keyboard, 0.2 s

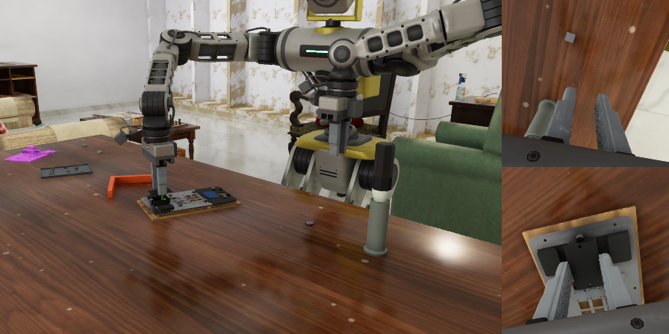R -221 380 1109, 1 100 0, -47 1 88, 31. L 198 252 1020, 0 100 0, 64 0 77, 22. Base. Camera 1194, 0 28 96, 100 -2 0

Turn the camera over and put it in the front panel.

R> f4 s1 x6
